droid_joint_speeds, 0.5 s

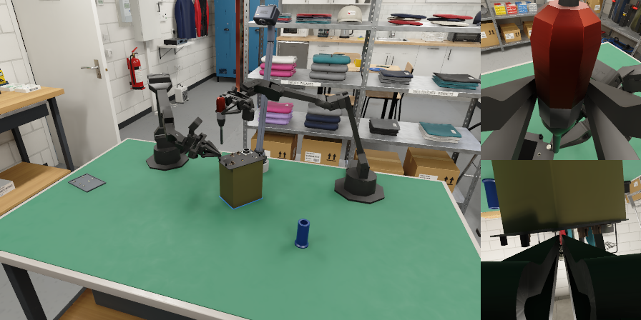R joints 36 0 122 88 56 67, 290 -95 962, -12 94 -32, -99 -10 6, 2. L joints 84 22 58 -61 60 -114, 274 -87 1131, 81 -48 -33, -51 -86 1, 33. Camera 1341 318 1507, -85 -26 -45, -29 96 0

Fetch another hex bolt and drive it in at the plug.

[0.01, 0.02, 0.03, 0.08, -0.01, -0.07, 1.00, -0.03, 0.00, 0.12, -0.07, -0.08, 0.12, 0.66]
